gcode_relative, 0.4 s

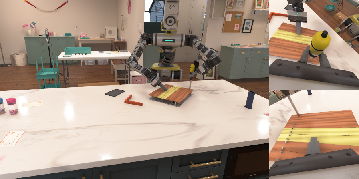R 545 -19 54, 16 80 -58, 98 -19 0, 0. L 513 163 167, -33 -69 -64, -90 43 -1, 31. Base. Camera 1980 -114 559, -94 -10 -34, -11 99 2

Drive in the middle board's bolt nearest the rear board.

T1 G91 G1 X0.0 Y0.0 Z0.0 A0.0 B0.0 C0.0 S0.4
T2 G91 G1 X-0.4 Y0.1 Z16.8 A0.0 B0.0 C0.0 S21.5
